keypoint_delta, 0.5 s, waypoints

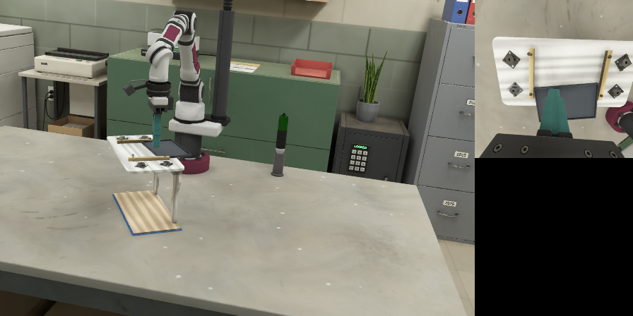R -189 445 1395, 0 100 1, -34 -1 94, 0. Camera 669, 3 32 95, 100 -9 0

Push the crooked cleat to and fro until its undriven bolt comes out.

R461500413506500495491500498
